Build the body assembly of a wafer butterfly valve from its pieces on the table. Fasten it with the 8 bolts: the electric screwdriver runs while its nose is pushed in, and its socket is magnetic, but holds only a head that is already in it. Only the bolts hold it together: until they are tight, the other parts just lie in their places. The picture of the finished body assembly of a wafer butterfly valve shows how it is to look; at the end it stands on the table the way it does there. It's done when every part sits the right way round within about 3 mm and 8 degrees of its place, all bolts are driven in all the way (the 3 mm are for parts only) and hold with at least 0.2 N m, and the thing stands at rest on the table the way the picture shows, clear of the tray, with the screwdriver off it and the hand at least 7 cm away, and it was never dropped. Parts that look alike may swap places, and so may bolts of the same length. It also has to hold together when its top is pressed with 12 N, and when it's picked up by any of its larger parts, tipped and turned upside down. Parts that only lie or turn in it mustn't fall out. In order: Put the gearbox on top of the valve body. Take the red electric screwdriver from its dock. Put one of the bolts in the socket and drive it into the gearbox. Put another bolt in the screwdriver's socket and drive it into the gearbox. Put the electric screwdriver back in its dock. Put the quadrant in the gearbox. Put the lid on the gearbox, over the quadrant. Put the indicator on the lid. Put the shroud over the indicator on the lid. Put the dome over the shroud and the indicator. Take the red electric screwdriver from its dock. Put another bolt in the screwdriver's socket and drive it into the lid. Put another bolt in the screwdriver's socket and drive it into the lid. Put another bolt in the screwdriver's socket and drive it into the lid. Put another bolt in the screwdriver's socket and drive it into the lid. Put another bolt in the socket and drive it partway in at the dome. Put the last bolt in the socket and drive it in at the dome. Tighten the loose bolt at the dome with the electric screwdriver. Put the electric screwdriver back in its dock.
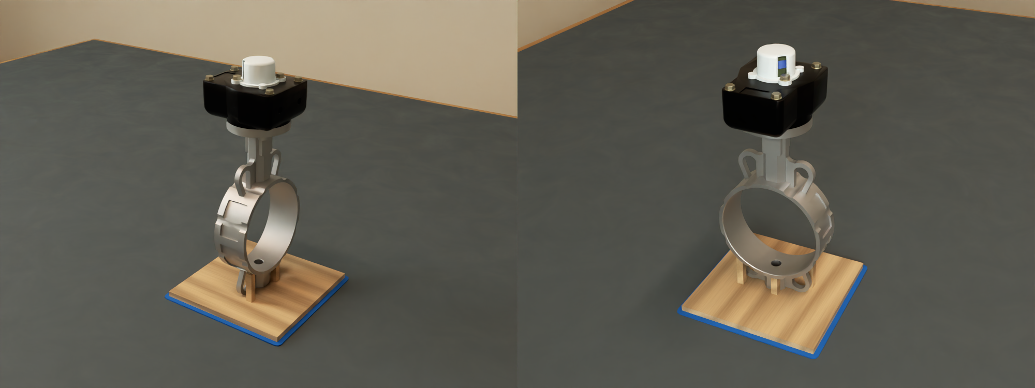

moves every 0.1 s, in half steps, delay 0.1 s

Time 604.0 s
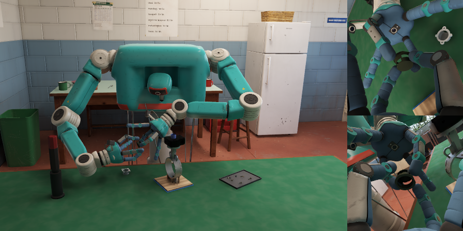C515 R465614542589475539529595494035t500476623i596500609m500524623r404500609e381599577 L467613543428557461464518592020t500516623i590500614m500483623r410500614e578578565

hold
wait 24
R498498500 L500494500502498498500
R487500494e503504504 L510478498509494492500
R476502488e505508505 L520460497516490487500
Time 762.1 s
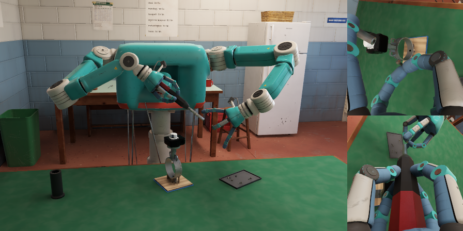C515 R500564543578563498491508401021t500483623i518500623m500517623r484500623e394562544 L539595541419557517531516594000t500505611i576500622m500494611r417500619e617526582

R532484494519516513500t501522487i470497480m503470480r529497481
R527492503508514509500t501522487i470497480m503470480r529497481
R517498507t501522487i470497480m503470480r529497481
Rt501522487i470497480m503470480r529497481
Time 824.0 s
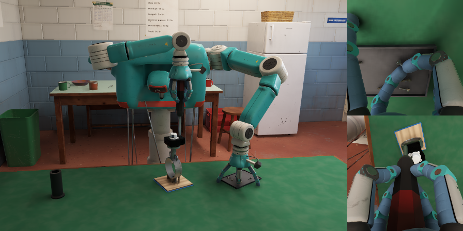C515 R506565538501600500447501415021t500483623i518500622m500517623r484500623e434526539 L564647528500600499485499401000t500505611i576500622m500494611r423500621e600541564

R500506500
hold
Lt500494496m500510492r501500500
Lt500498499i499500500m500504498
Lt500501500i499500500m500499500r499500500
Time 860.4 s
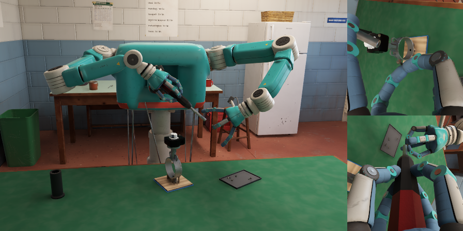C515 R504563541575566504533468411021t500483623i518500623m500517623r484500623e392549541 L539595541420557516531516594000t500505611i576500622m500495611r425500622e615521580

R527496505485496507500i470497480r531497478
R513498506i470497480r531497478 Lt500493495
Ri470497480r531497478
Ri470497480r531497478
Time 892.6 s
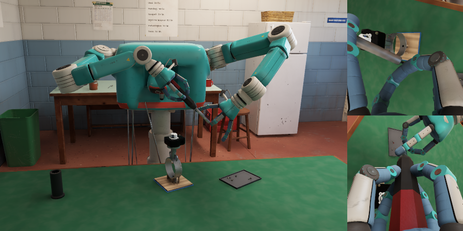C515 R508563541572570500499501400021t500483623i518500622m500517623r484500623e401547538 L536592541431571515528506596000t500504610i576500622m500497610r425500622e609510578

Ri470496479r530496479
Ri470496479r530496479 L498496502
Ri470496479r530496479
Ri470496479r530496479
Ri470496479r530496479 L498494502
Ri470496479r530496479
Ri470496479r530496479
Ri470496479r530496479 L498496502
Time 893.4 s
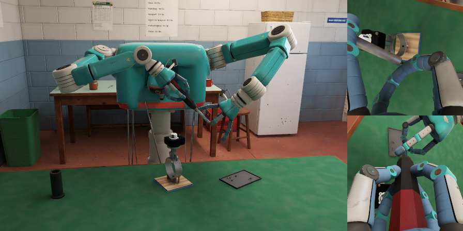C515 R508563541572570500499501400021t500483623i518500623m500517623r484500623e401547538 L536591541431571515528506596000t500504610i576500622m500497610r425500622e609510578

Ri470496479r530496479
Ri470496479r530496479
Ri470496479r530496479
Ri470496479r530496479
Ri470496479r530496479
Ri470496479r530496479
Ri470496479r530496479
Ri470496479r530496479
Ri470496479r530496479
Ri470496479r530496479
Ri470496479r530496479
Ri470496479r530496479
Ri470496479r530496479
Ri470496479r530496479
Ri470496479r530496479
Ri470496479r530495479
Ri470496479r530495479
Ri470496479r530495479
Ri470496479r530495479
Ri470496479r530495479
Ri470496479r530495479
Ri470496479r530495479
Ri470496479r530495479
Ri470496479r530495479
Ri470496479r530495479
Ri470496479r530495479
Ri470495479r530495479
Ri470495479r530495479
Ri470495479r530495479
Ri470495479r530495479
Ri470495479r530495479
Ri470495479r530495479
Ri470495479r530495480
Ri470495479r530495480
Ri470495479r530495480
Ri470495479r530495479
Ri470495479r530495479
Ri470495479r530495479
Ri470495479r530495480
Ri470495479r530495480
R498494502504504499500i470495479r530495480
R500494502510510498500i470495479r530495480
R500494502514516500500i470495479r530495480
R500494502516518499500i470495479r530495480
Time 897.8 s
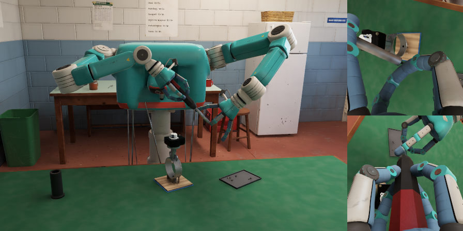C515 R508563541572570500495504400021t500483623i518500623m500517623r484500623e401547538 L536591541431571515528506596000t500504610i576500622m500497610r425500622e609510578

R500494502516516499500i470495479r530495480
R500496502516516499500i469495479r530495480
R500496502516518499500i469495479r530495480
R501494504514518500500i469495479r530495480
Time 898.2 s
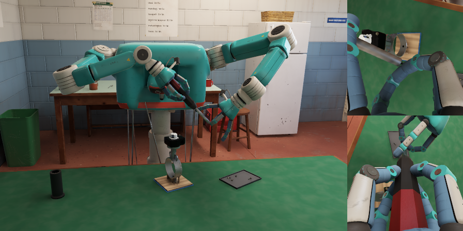C515 R508563541572570499481518403021t500483623i518500623m500517623r484500623e402549539 L536591541431571515528506596000t500504610i576500622m500497610r425500622e609510578

R499494504514516500500i469495479r530495480
R499494504516516499500t500522487i469495479r530495480
R498496502516516499500i469495479r530495480
R500494502516516499500i469495479r530495480
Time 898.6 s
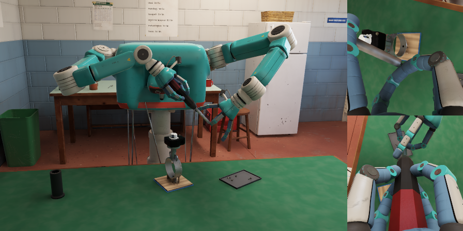C515 R508563542571570498471527408021t500483623i518500623m500517623r484500623e402549539 L536591541431571515528506596000t500504610i576500622m500497610r425500622e609510578

R498494502516516499500t500521488i469495479r530495480
R498494502516518499500i469495479r530495480
R498496502516518499500i469495479r530495480
R500496502516516499500t500522487i469495479r530495480
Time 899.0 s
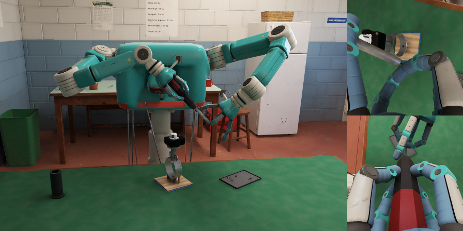C515 R508563542571570498460538417021t500483623i518500623m500517623r484500623e403550539 L536591541431571515528506596000t500504610i576500622m500497610r425500622e609510578

R501496504514516500500i469495479r530495480
R501494504514516500500i469495479r530495480
R499496504510510500500i469495479r530495480
R498496502500500500500i469495479r530495480
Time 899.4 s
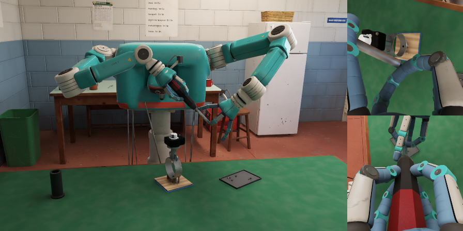C515 R509563542571570497450547427021t500483623i518500623m500518623r484500623e403551539 L536591541431571515528506596000t500504610i576500622m500497610r425500622e609510578

R498496502496496499500i469495479r530495480
R500494502496496499500i469495479r530495480
Ri469495479r530495480
Ri469495479r530495480
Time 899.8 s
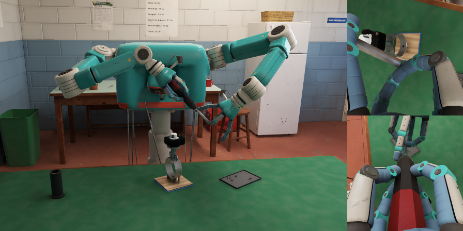C515 R508563542571570497451547427021t500483623i518500623m500518623r484500623e403551539 L536591541431571515528506596000t500504610i576500622m500497610r425500622e609510578

Ri469495479r530495480
R498496502i469495479r530495480
Ri469495479r530495480
Ri469495479r530495480
Ri469495479r530495480
Ri469495479r530495480
Ri469495479r530495480
Ri469495479r530495480
Ri469495479r530495480
Ri469495479r530495480
Ri469495479r530495480
Ri469495479r530495480
Ri469495479r530495480
Ri469495479r530495480
Ri469495479r530495480
Ri469495479r530495480
Ri469495479r530495480
Ri469495479r530495480
Ri469495479r530495480
Ri469495479r530495480
Ri469495479r530495480
Ri469495479r530495480
Ri469495479r530495480
Ri469495479r530495480
Ri469496479r530495480
Ri469496479r530495480
Ri469496479r530495480
Ri469496479r530495480
Ri469496479r530495480
Ri469496479r530495480
Ri469496479r530495480
Ri469496479r530495480
Ri469496479r530495480
Ri469496479r530495480
Ri469496479r530495480
Ri469496479r530495480
Ri469496479r530495480
Ri469496479r530495480
Ri469496479r530495480
Ri469496479r530495480
Ri469496479r530495480 L502500502
Ri469496479r530495480 L506502501
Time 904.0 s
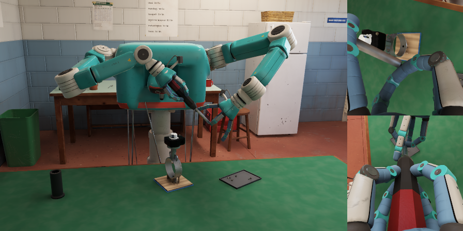C515 R508563542571570497451547426021t500483623i518500623m500518623r484500623e403551539 L536592541431571515528506596000t500504610i576500622m500497610r425500622e609510578

Ri469496479r530495480 L510506500497502509500
Ri469496479r530495480 L513510502495504519500
Ri469496479r530495480 L513510502492506524500
Ri469496479r530495480 L513508502492506524500
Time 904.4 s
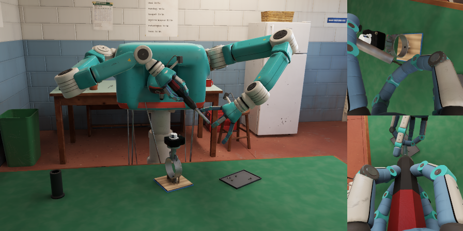C515 R508563542571570497451547426021t500483623i518500623m500518623r484500623e403551539 L538594541425564516529510595000t500504610i576500622m500497610r425500622e612514579

Ri469496479r530495480 L508504501495504517500
Ri469496479r530495480 L502500502
Ri469496479r530495480
Ri469496479r530495480
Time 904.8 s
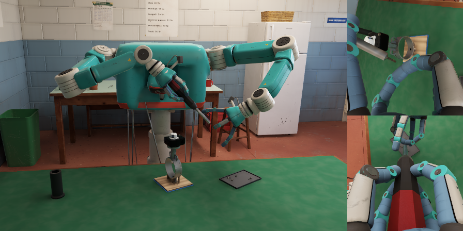C515 R508563542571570497451547426021t500483623i518500623m500518623r484500623e403551539 L539595540419557516530516594000t500504610i576500622m500497610r425500622e615521580

Ri469496479r530495480
Ri469496479r530495480
Ri469496479r530495480
Ri469496479r530495480
Ri469496479r530495480
Ri469496479r530495480
Ri469496479r530495480
Ri469496479r530495480
Ri469496479r530495480
Ri469496479r530495480
Ri469496479r530495480
Ri469496479r530495480
Ri469496479r530495480
Ri469496479r530495480
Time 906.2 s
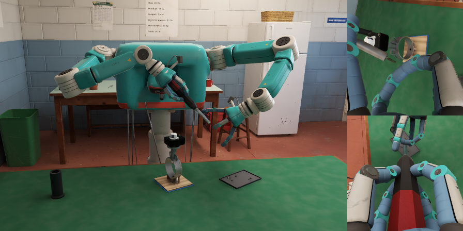C515 R508563542571570497451547426021t500483623i518500623m500518623r484500623e403551539 L539595541420557516530516594000t500504610i576500622m500497610r425500622e615521580

Ri469496479r530495480
Ri469496479r530495480
Ri469496479r530495480
Ri469496479r530495480
Ri469496479r530495480
Ri469496479r530495480
Ri469496479r530495480
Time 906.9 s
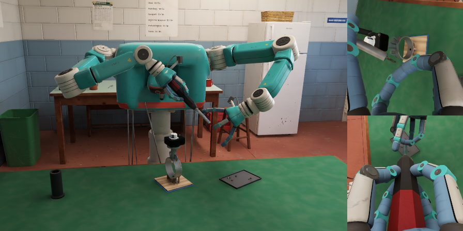C515 R508563542571570497451547426021t500483623i518500623m500518623r484500623e403551539 L539595541420557516530516594000t500504610i576500622m500497610r425500622e615521580

Ri469496479r530495480
Rt500521488i469496479r530495480
Ri469496479r530495480
Rt500521487i469496478r530495479
Ri469496479r530495480
Ri469496479r530495480
Ri469496479r530495480
Ri469496478r530495479
Ri469496479r530495480
Ri469496479r530495480
Ri469496479r530495480
Ri469496479r530495480
Ri469496479r530495480
Ri469496479r530495480
Ri469496479r530495480
Ri469496479r530495480 Lt500494495i501500499m500510492r498500499
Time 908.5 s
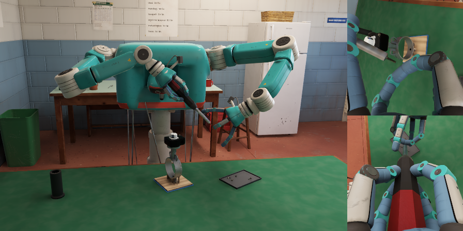C515 R508563542571570497451547426021t500483623i518500623m500518623r484500623e403551539 L539595541420557516530516594000t500504610i576500622m500497610r425500622e615521580

Ri469496479r530495480 Lt500500498i509500495m500503497r491500495
Ri469496479r530495480 Lt500505500i514500492m500495500r483500490
Ri469496479r530495480 Lt500507501i516500490m500492501
Ri469496479r530495480 Lt500506501i513500491r489500492
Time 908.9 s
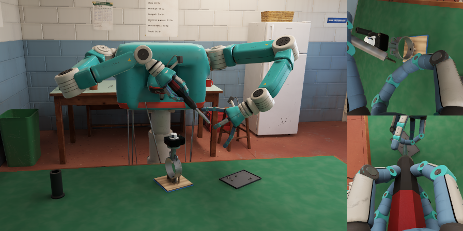C515 R508563542571570497451547426021t500483623i518500623m500518623r484500623e403551539 L539595541420557516530516594000t500508610i587500615m500494609r412500615e615521580

Ri469496479r530495480 Li509500493m500495502r493500494
Ri469496479r530495480 Lr495500496
Ri469496479r530495480 Lr497500498
Ri469496479r530495480
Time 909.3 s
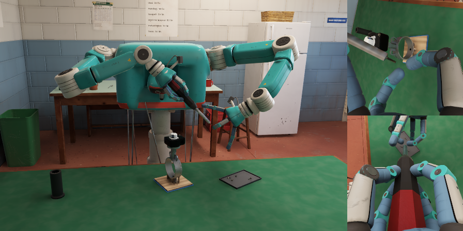C515 R508563542571570497451547426021t500483623i518500623m500518623r484500623e403551539 L539595541420557516530516594009t500511611i596500609m500489611r404500609e615521580

Ri469496478m500470480r530495479 Lr499500500
Ri469496478r530495479 L502498502
Ri469496479r530495480 L505500503
Ri469496479r530495480
Ri469496479r530495480 Lr499500499
Ri469496479r530495480
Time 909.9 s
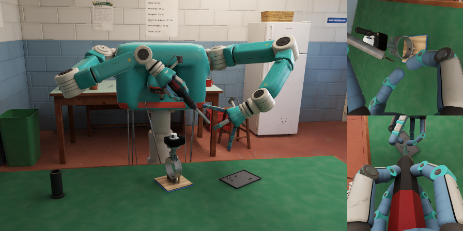C515 R508563542571570497451547426021t500483623i518500623m500517623r484500623e403551539 L540595541420557516530516594009t500511611i596500609m500489611r405500610e615521581

Ri469496479r530495480
Ri469496479r530495480
Ri469496479r530495480
Ri469496479r530495480
Ri469496479r530495480
Ri469496479r530495480
Ri469496479r530495480
Ri469496479r530495480
Ri469496479r530495480
Ri469496479r530495480
Ri469496479r530495480
Ri469496479r530495480
Ri469496479r530495480
Ri469496479r530495480
Ri469496479r530495480
Rt500521488i469496479r530495480
Ri469496479r530495480
Ri469496479r530495480
Ri469496478r530495480
Ri469496478r530495480
Ri469496478r530495480
Ri469496479r530495480
Ri469496479r530495480
Ri469495478r530495480
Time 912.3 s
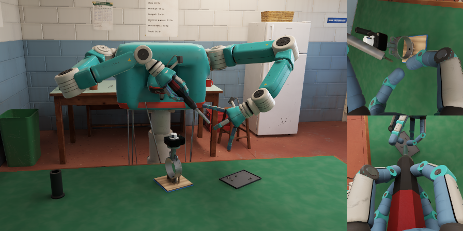C515 R508563542571570497451547426021t500483623i518500623m500517623r484500623e403551539 L540595541420557516530516594009t500511611i596500609m500489611r405500610e615521581

Ri469495478r530495480
Ri469495478r530495480
Ri469495479r530495480
Ri469495479r530495480
Ri469495478r530495480
Ri469495478r530495480
Ri469495478r530495480
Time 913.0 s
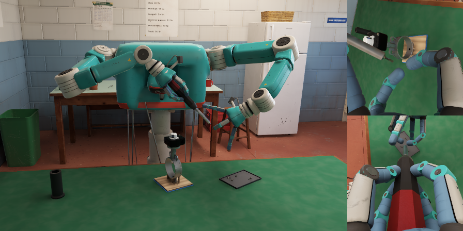C515 R508563542571570497451547426021t500483623i518500623m500517623r484500623e403551539 L540595541420557516530516594009t500511611i596500609m500489611r405500610e615521581

Ri469495479r530495480
Ri469495479r530495480
Ri469495478r530495480
Ri469495478r530495480
Ri469495478r530495480
Ri469495479r530495480
Ri469495479r530495480
Ri469495478r530495480
Ri469495478r530495480
Ri469495478r530495480
Ri469495479r530495480
Ri469495479r530495480
Ri469495479r530495480
Ri469495478r530495480
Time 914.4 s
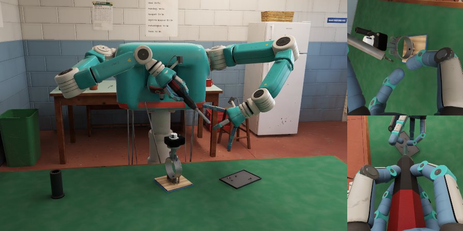C515 R508563542571570497451547426021t500483623i518500623m500517623r484500623e403551539 L540595541420557516530516594009t500511611i596500609m500489611r405500610e615521581

Ri469495478r530495480
Ri469495478r530495480
Rt500522487i469495479r530495480
Ri469495479r530495480
Rt500521487i469495478r530495480
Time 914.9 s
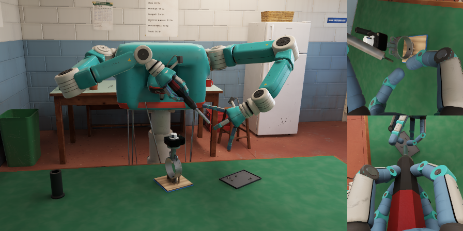C515 R508563542571570497451547426021t500483623i518500623m500517623r484500623e403551539 L540595541420557516530516594009t500511611i596500609m500489611r405500610e615521581

Rt500521488i469495479r530495480
Ri469495478r530495480
Rt500521487i469495478r530495480
Ri469495478r530495480
Ri469495479r530495480
Ri469495478r530495480
Ri469495479r530495480
Ri469495479r530495480
Ri469495479r530495480
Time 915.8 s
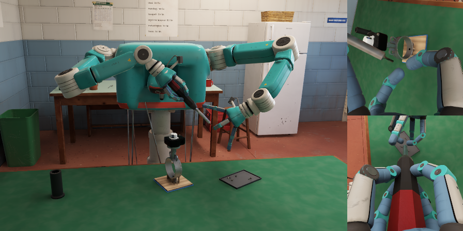C515 R508563542571570497451547426021t500483623i518500623m500517623r484500623e403551539 L540595541420557516530516594009t500511611i596500609m500489611r405500610e615521581

Ri469495479r530495480
Ri469495479r530495480
Rt500521488i469495479r530495480
Ri469495479r530495480
Ri469495479r530495480
Ri469495478r530495480
Ri469495478r530495480
Ri469495478r530495480
Ri469495479r530495480
Ri469495479r530495480
Ri469495478r530495480
Ri469495478r530495480
Rt500522487i469495478r530495480
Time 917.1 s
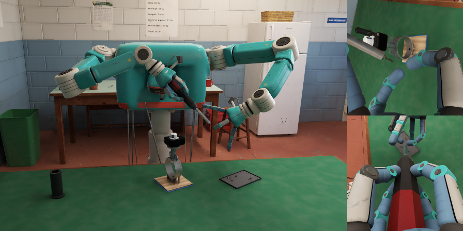C515 R508563542571570497451547426021t500483623i518500622m500517623r484500623e403551539 L540595541420557516530516594009t500511611i596500609m500489611r405500610e615521581

Ri469495479r530495480
Rt500521487i469495478r530495480
Rt500521488i469495479r530495480
Ri469495479r530495480
Rt500521487i469495478r530495480
Ri469495478r530495480
Ri469495478r530495480
Ri469495478r530495480
Ri469495479r530495480
Rt500521488i469495479r530495480
